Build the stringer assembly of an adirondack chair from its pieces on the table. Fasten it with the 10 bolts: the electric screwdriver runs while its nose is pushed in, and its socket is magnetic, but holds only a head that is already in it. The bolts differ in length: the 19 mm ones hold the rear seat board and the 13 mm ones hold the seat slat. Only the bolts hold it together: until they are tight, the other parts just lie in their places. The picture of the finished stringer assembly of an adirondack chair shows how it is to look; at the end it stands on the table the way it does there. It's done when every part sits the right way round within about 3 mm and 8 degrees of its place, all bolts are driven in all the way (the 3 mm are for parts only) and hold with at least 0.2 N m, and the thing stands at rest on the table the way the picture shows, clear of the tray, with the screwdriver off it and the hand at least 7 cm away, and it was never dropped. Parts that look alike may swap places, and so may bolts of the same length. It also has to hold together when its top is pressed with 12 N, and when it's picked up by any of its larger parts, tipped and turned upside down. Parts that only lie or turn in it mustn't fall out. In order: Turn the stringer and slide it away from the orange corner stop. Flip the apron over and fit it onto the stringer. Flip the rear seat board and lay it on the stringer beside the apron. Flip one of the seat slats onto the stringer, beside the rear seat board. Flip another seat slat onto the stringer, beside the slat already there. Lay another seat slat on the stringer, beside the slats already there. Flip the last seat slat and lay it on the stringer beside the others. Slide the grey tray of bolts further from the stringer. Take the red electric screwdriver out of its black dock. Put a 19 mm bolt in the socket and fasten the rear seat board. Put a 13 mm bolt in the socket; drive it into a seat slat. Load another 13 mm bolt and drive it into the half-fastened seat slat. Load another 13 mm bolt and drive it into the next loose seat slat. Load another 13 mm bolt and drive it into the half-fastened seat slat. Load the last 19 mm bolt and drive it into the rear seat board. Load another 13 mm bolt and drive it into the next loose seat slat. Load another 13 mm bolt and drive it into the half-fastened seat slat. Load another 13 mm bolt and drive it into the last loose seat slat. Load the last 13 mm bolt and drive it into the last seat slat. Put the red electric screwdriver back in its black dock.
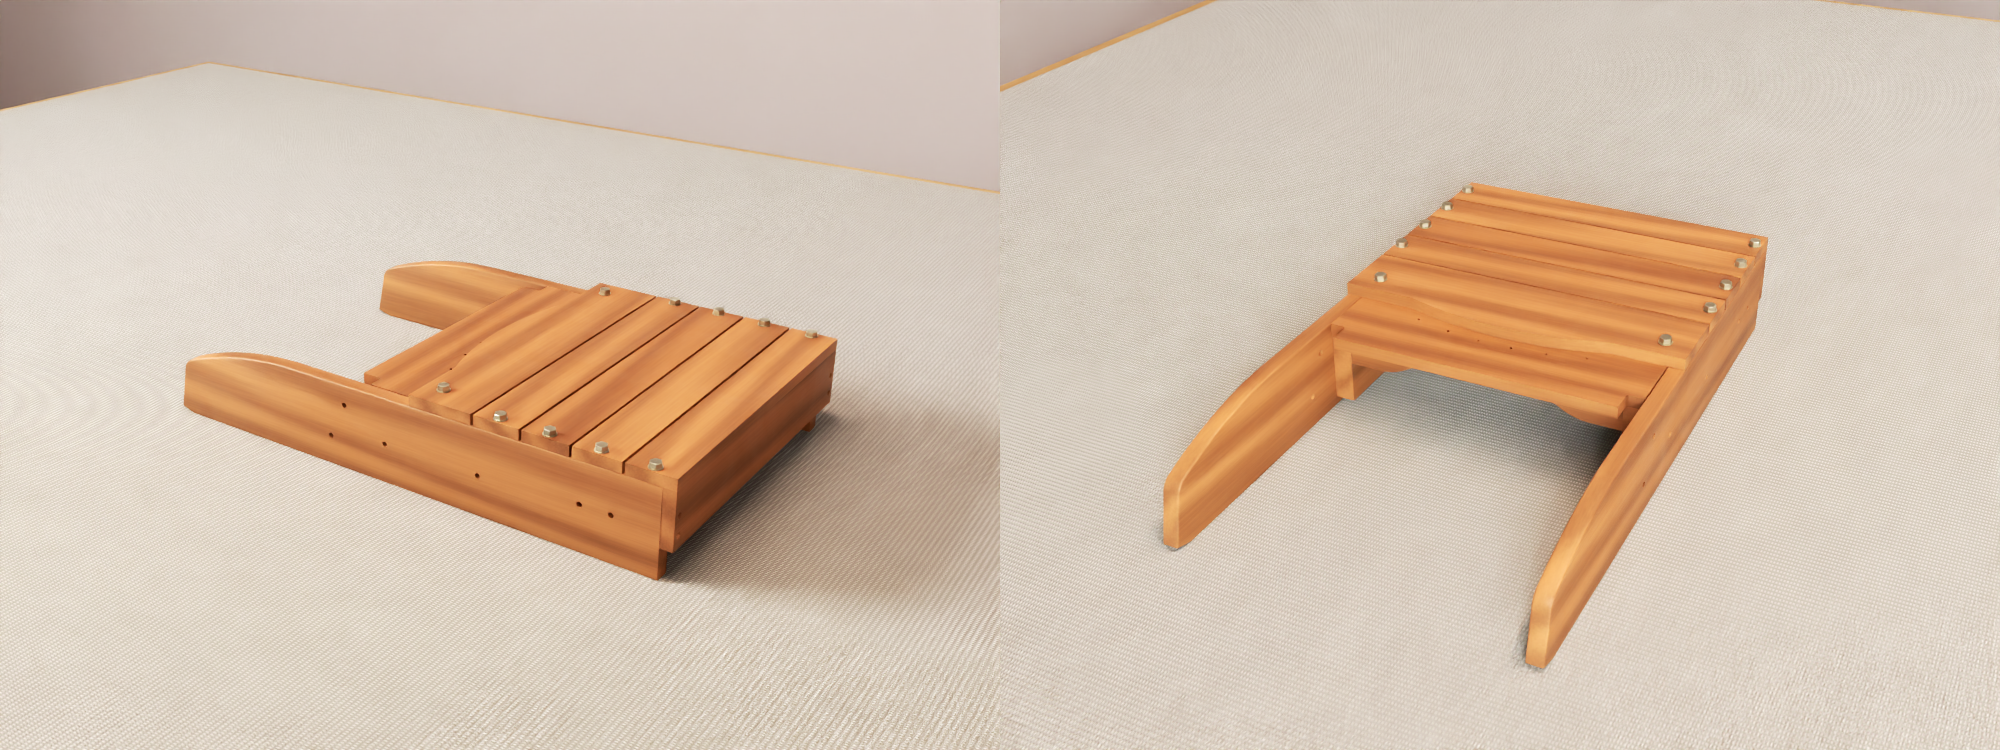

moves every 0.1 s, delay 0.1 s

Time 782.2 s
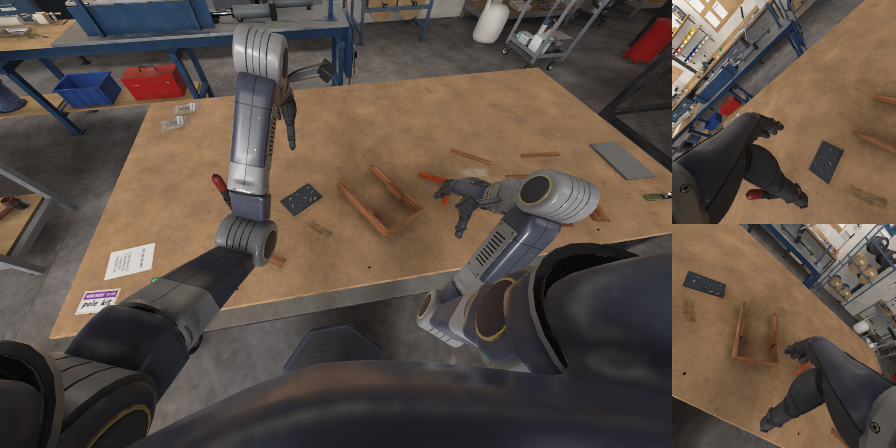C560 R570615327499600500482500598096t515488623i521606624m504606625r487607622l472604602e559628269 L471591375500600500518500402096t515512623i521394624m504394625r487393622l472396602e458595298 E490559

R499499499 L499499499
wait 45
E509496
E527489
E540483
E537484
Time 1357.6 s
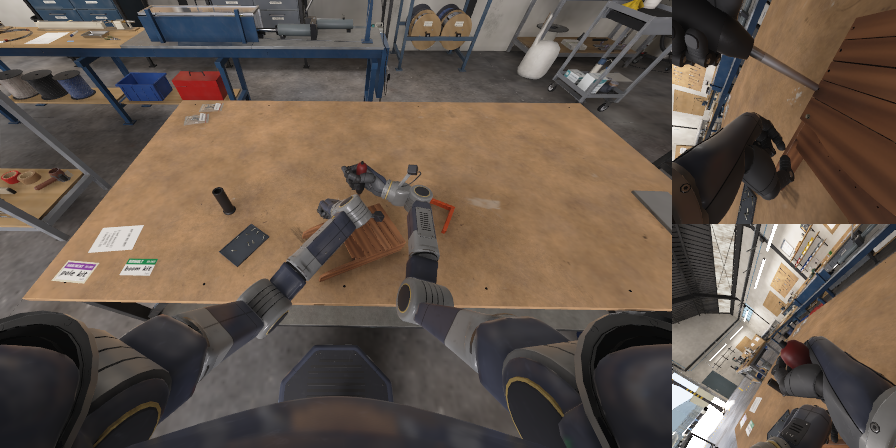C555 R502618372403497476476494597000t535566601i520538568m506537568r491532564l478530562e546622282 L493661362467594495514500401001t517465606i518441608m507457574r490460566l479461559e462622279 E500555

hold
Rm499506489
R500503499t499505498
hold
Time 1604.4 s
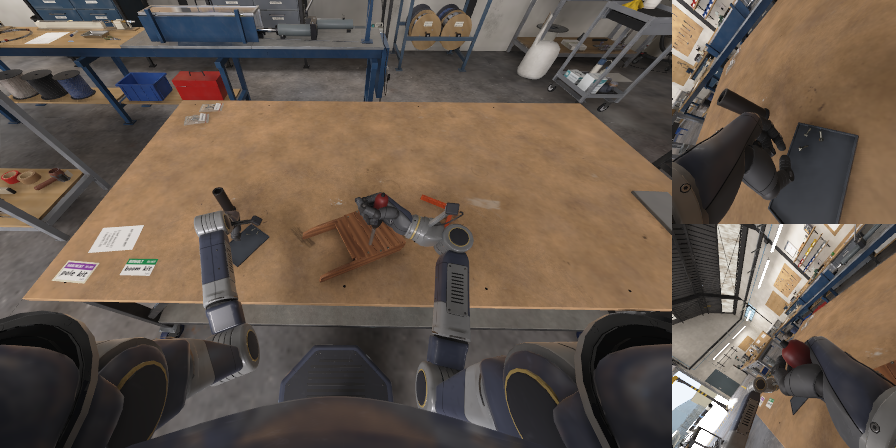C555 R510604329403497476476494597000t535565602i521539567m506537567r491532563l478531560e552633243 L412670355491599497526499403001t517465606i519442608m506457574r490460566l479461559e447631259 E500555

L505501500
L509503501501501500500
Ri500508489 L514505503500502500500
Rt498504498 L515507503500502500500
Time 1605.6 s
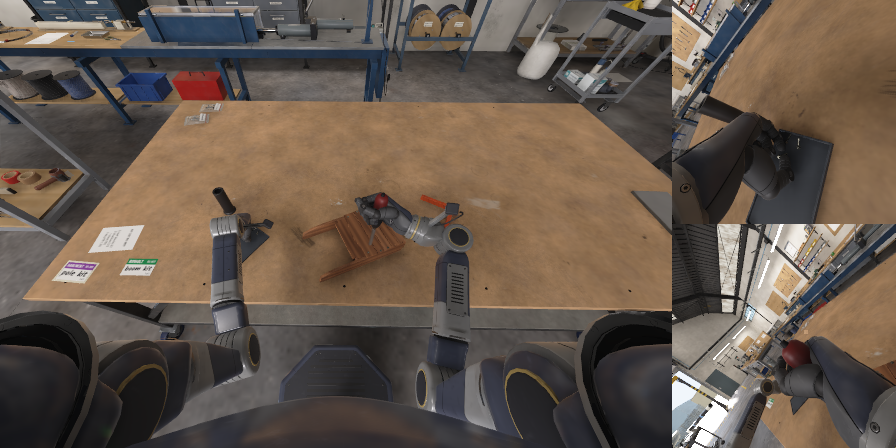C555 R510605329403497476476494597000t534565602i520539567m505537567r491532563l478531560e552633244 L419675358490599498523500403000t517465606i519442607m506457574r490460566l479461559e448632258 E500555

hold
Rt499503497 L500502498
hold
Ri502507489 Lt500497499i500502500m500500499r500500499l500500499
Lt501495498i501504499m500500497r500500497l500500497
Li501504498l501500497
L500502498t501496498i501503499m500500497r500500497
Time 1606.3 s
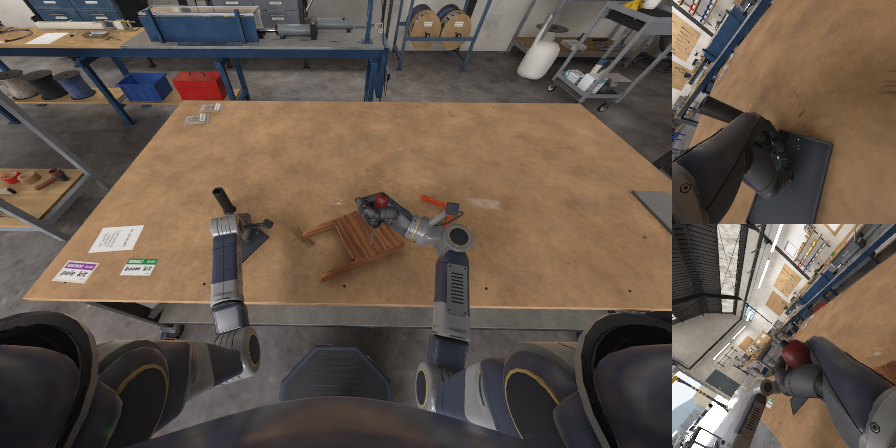C555 R510605329403497476476494597000t534565601i521539567m505537567r491532563l479531560e552633244 L419675358490599498523500403000t517462606i519444607m506457573r490460565l478461558e448632258 E500555

L500499499500500500500i500503500m500500497r500500497l501499498
Rl500508489 Li500502500m500500497l500500498
Ri501508489 Lt500497499i500503500m500500497r500500497l500500498
Lm500500497r500500497l500500498
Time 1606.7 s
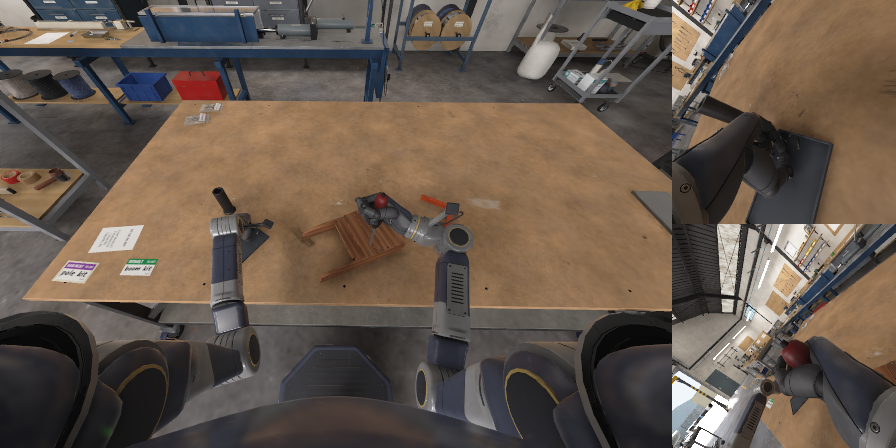C555 R510604329403497476476494597000t535565601i521539567m505537567r491532563l478531560e552633244 L419675358490600498523500403000t518461605i519446606m506457569r490460561l479460555e448632258 E500555

Rt500503499 Lt500496498m500500497l500499498
Lt500497499i500502500m500500497r500499497l500499498
L500501498t500496498m500499498r500499498
L500502498i500503499m500499498l500499499
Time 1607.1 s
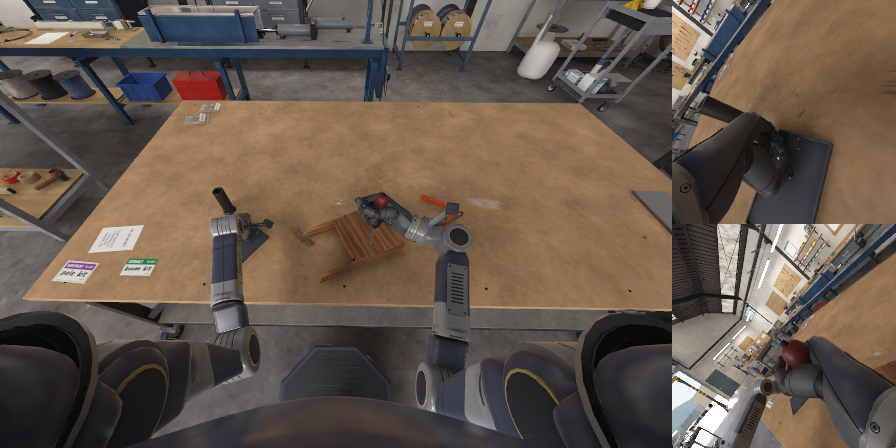C555 R510604329403497476476494597000t535565602i520539567m505537567r491532563l478531560e552633243 L419675358490599498523500403000t518461606i519447606m506456565r490460558l479460553e448632258 E500555

Ri500507489 L500503498t500495498r499499499l500499499
Lm500499499
Lr500499499
Lr500498499
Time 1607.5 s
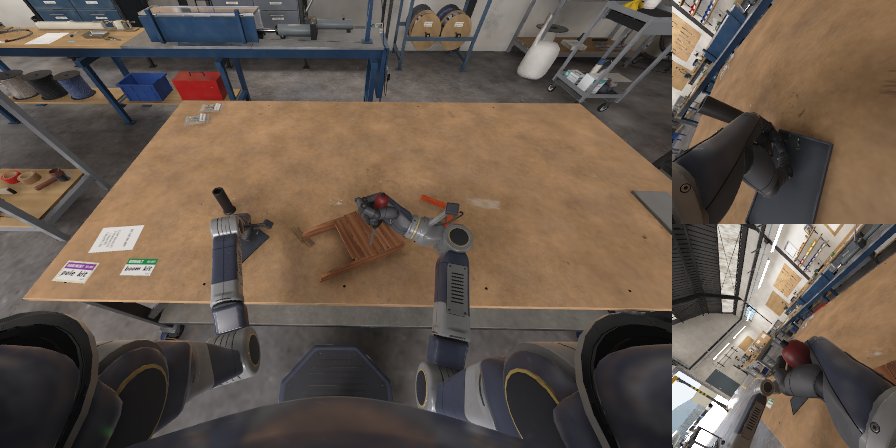C555 R510604329403497476476494597000t535565602i520539567m505537567r491532563l478531560e552633244 L419675358490600498523500403000t518460606i519447606m506455563r490458557l478458551e448632258 E500555

Li501504499
hold
Rt499504497
L500502498
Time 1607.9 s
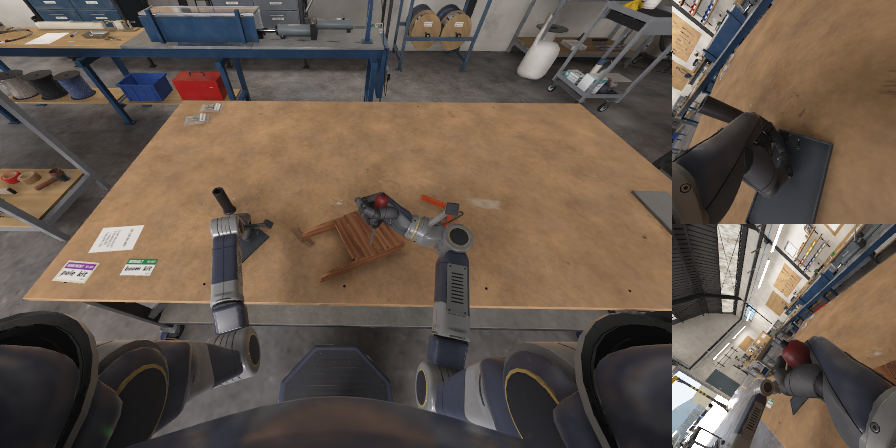C555 R510605329403497476476494597000t535565602i520539567m505537567r491532563l478531560e552633244 L419675358490600498523500403000t518460606i519447607m506455563r490457556l478458551e448632258 E500555

L500500498
L500497498
Ri501507488 L500493498
Rm499506491 L500491499
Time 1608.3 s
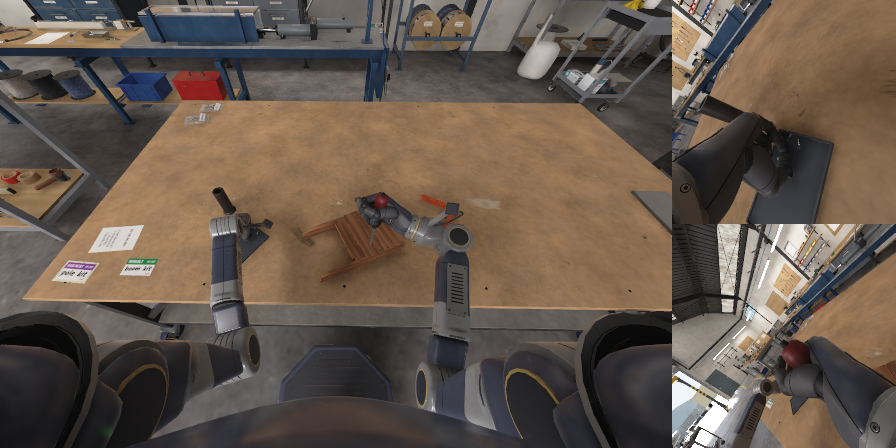C555 R510605329403497476476494597000t535566602i520539567m505537567r491532563l478531560e552633244 L419675357490600497523500403000t518460606i520447607m506455563r490457556l478458551e448632258 E500555

L501493499t501495497
L501495499
Rl500508488
Rt498503498 Li500505497
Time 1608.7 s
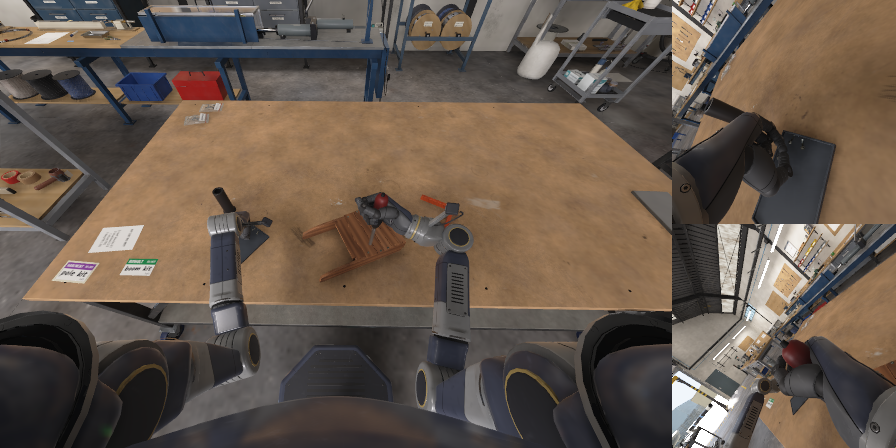C555 R510604329403497476476494597000t535566602i520539567m505537567r491532563l478531560e552633244 L419672357490599498523500403000t518459606i520447608m506455563r490457556l478458551e448632258 E500555

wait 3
Rm500506491
hold
hold
Rt499503498 L500500499500501500500
L500500499500504500500
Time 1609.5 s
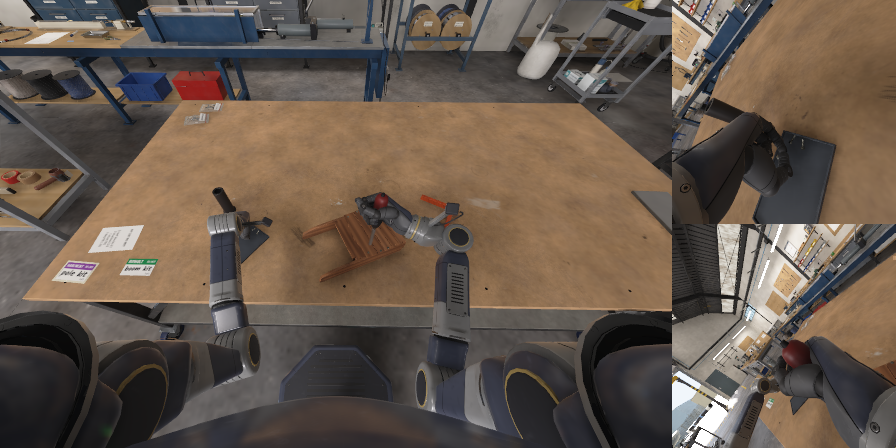C555 R510604329403497476476494597000t534565602i520539567m505537567r491532563l478531560e552633243 L419672357490599497523500403000t518459606i519447608m506455563r490457556l478458551e448632258 E500555

Ri502507489 L499499498500508500500
Rm501507491 L499499497500513500500
L500499497500516500500
L499499497500518500500
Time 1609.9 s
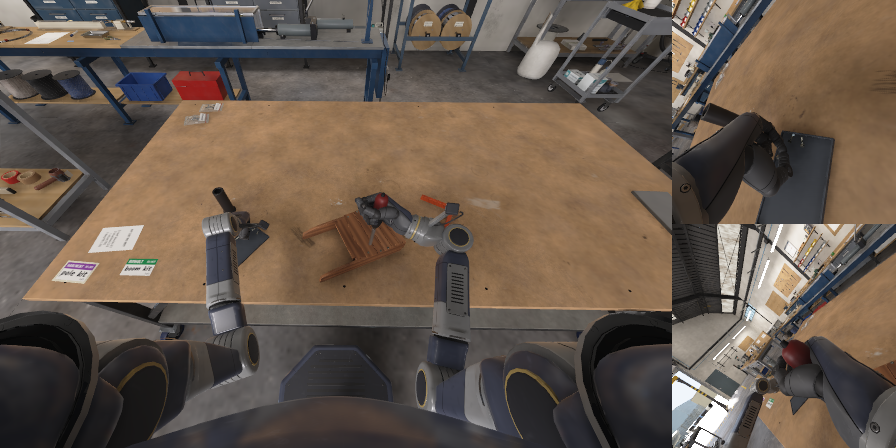C555 R510604329403497476476494597000t534565602i521539567m505537567r491532563l478531560e552633243 L419672357490599498511499401000t518459606i519447608m506455563r490457556l478458551e448632257 E500555

L499499497500519500500
L499500497501518500500
Ri501508489 L499499498501518500500
L499499497500518500500
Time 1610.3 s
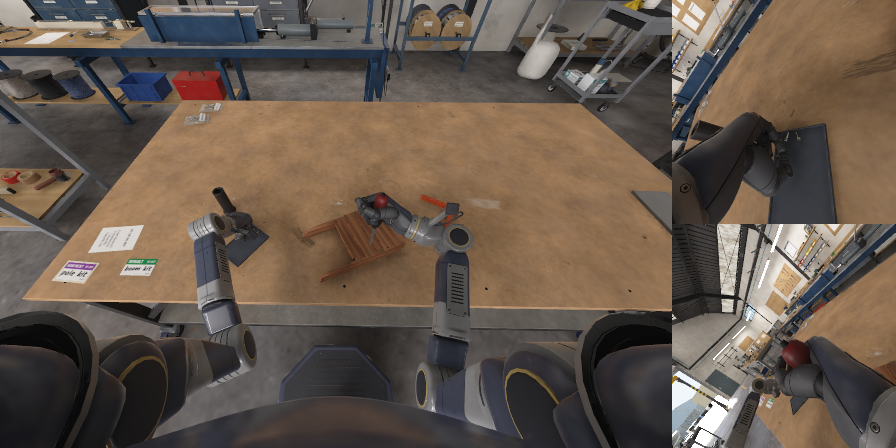C555 R510604329403497476476494597000t535565602i521539567m506537567r491532563l478531560e552633243 L419672356490599501484500401000t518459606i519447608m506455563r490457556l478458551e446631259 E500555

Rm499506491 L500499497500519500500
L500499497500519500500
Rt499503499 L499499497500518500500
Ri501508489 L499499497500518500500
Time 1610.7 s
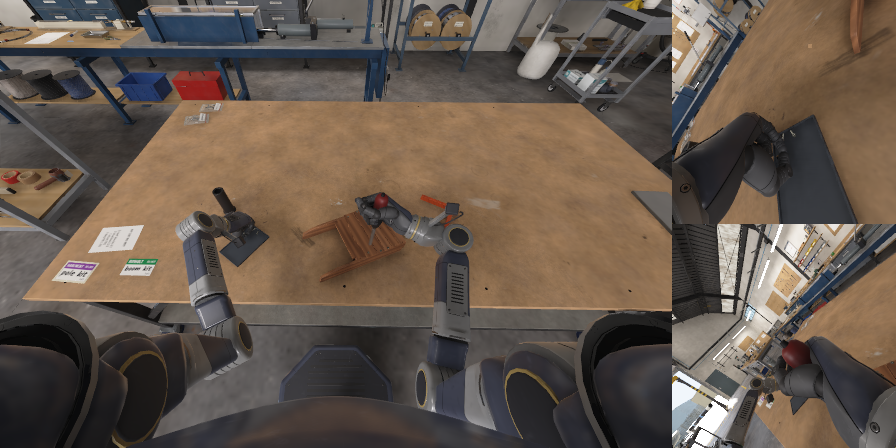C555 R510604329403497476476494597000t535565602i520539567m505537567r491532563l478531560e552633243 L419672355490599504457500410000t518459606i519447608m506455563r490457556l478458551e443630262 E500555

L499499497500519500500
L499499497500519500500
L499500497500517500500
L499501498500516500500
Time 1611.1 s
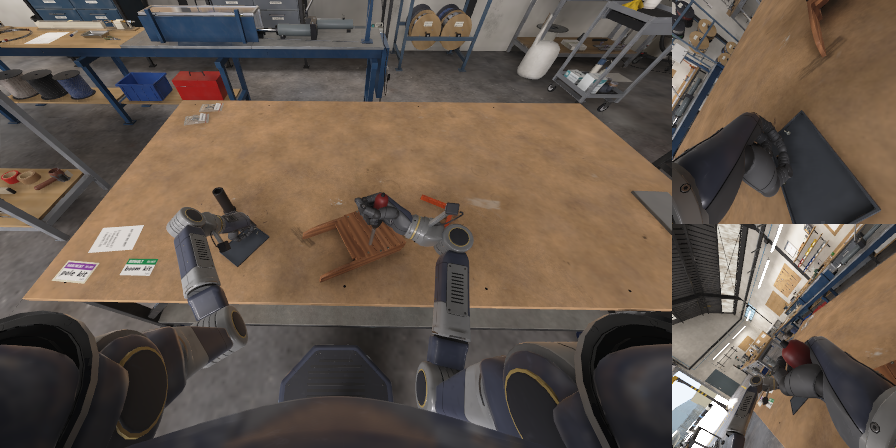C555 R510604329403497476476494597000t535565603i520539567m505537567r491532563l478531560e552633243 L419672354492599507433499426000t518459606i519447608m506455563r490457556l478458551e439628267 E500555

Rt500504497i500508489 L500503498500513499500
L500505498500508500500
L500505498500504500500
Rl501508488 L500504499
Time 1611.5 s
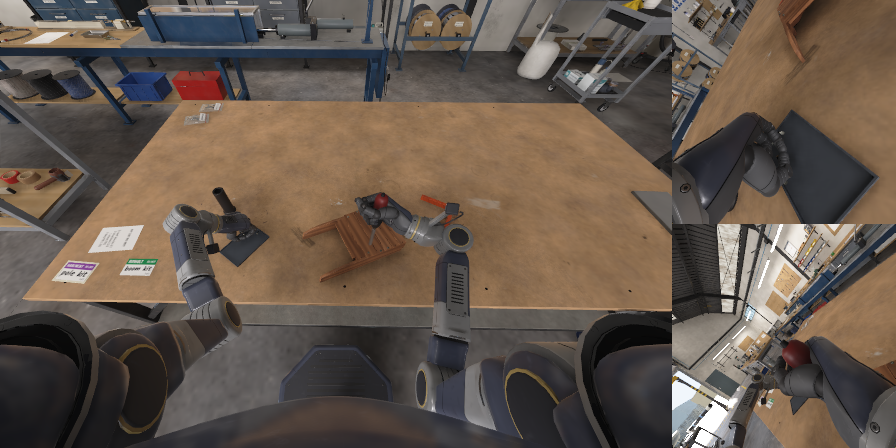C555 R510604329403497476476494597000t535565602i520539567m505537567r491532563l478531560e552633243 L418674354494599508420500440000t518459606i519447608m506455563r490457556l478458551e436626271 E500555

hold
Rt499503498 L500500499
Ri501507489m500506491
Rl499510487
hold
Lt500497499i500503499
Lt500499500i500501500
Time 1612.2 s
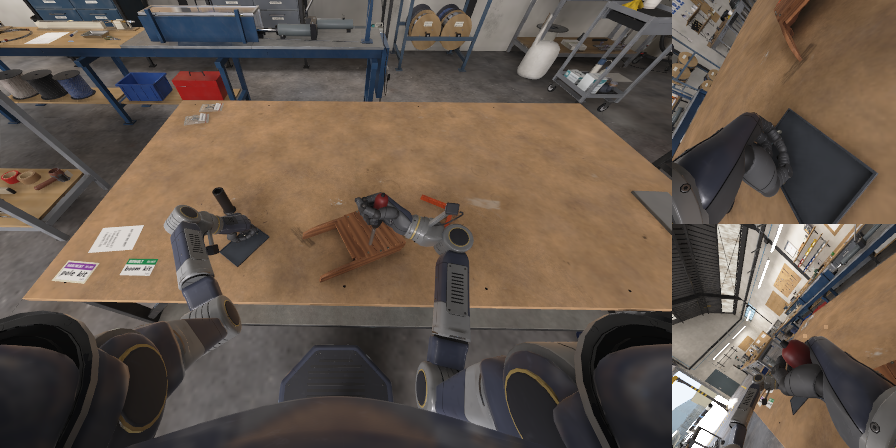C555 R510605329403497476476494597000t535565602i520539567m505537567r491532563l478531560e552633243 L418675354494599508419500441000t518459606i519447608m506455563r490457556l478458551e436626271 E500555

Lt500501500i500499500
Lt500503500i500497500
Ri502507488
Rm501506490
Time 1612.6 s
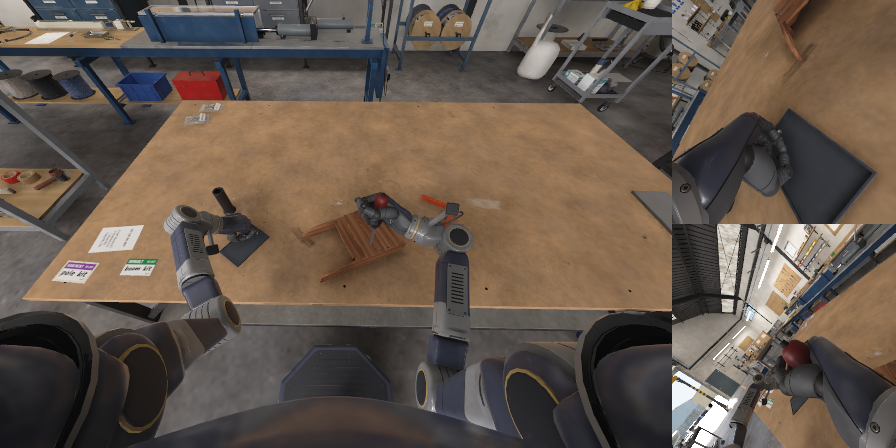C555 R510605329403497476476494597000t535565602i520539567m505537567r491532563l478531560e552633243 L418675354494600508419500441000t518460606i519446607m506455563r490457556l478458551e436626271 E500555

Li499498501
Li499498501
Rl500510488 Lt500501500i499496501
hold
Ri501508489
Rm499506491 L501499499
Rt498503498 L501497499
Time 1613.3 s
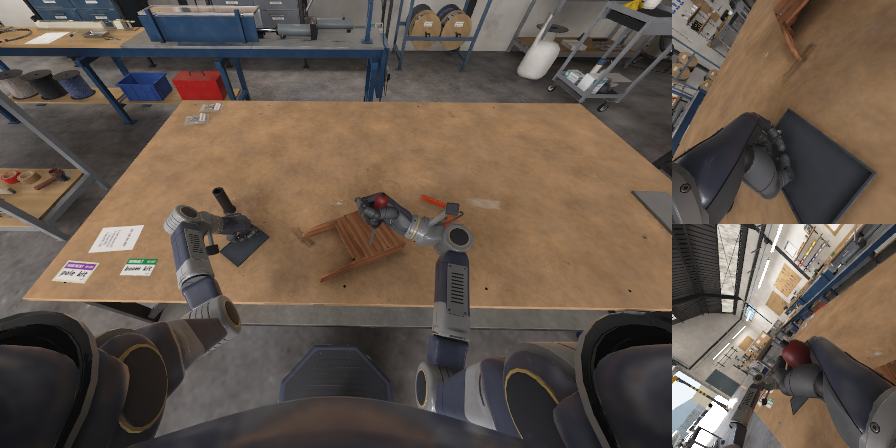C555 R510604329403497476476494597000t535565602i521539567m506537567r491532563l478531560e552633243 L418675354494600508419500441000t517463606i518442607m506455563r490457556l478458551e436626271 E500555

L500494499
Ri500508489 L500491500m500501503r500502502l500501501
L500490500t500501500m500500506r500501504l501503503
L501492499m500500506r500502507l501502505
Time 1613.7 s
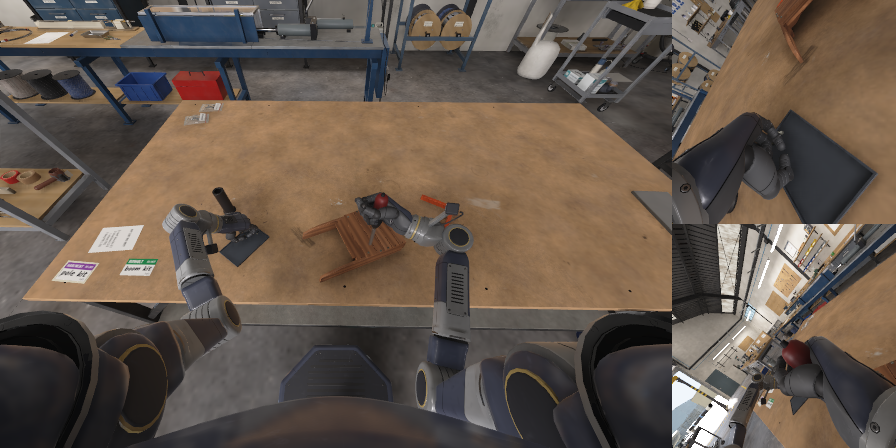C555 R510604329403497476476494597000t535565602i520539567m505537567r491532563l478531560e552633243 L418673354494599508419500441000t517463606i518441608m506455564r490457556l478459551e436626271 E500555

Rl500509488 Li500501500m500499504l500501503
Lm500500502r500500504l500500502
Lm500500502r500500502l500500502
Lm500500502r500500502
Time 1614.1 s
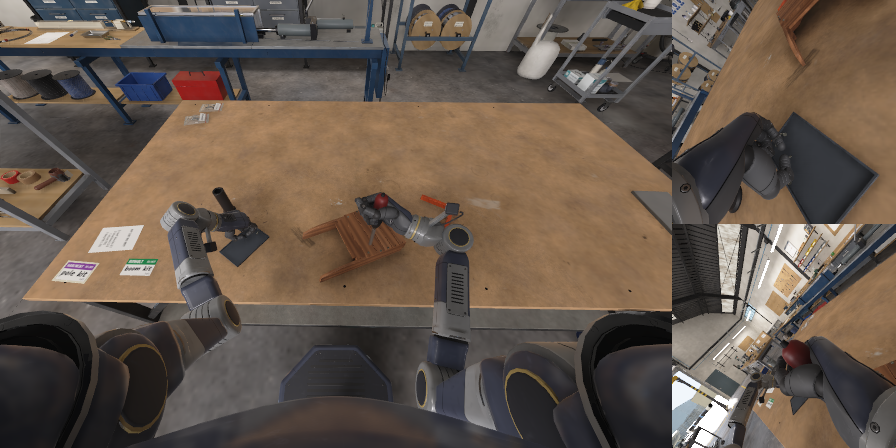C555 R510604329403497476476494597000t534565602i520539567m505537567r491532563l478531560e552633243 L419671354494599508419500441001t517464606i518441608m506455569r490459563l478461556e436626271 E500555

Ri501507489 L500499499m500500502e493500498
Lm500500502r500500502l500500502
Lr500501501
Lm500500502r500501501
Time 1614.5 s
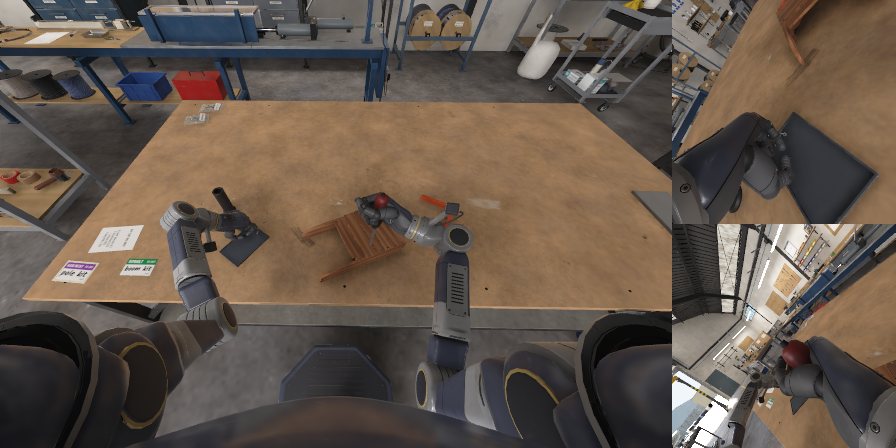C555 R510604329403497476476494597000t534565602i520539567m505537567r491532563l478531560e552633243 L418671354494600508419500441001t517464606i518441608m506455572r490459565l478461558e434626270 E500555

Ri502507488 L501499499500497500500
L501499499500493500500m500501501
Rm500506490 L501499498499485499500m500501501
Rt499503497 L502499497499477499500
